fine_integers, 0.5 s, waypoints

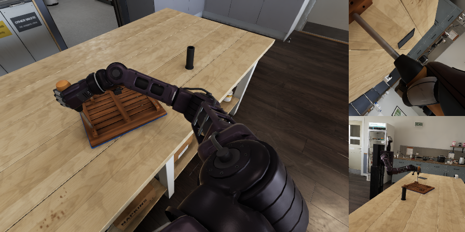R 613 -132 944, 93 34 -13, -36 91 -21, 0, tips 31 50 88, 17 30 68, 5 25 65, -7 21 62, -18 22 63. Base. Head -51 50. Camera 99 -62 1300, 41 -50 -77, -77 -63 0
61295,-13201,94392,-4659,16349,1003,0,3051,5049,8781,1661,3007,6806,456,2493,6480,-711,2142,6209,-1783,2250,6312,0,0,0,-8855,8729

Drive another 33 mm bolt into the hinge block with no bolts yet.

61274,-13219,93921,-4658,16360,1000,0,2835,6027,8170,1680,3575,4263,453,3873,4768,-808,3530,4411,-1952,3456,3623,-1,-2,0,-8853,8729
